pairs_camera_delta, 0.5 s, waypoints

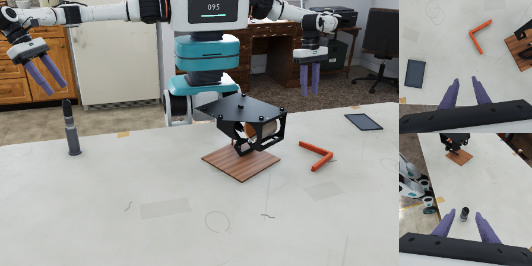R -483 -154 1164, 52 81 26, -28 45 -85, 62. L 431 -163 1357, 7 94 32, -92 19 -35, 40. Base. Camera 659, 0 -88 -47

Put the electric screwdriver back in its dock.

done
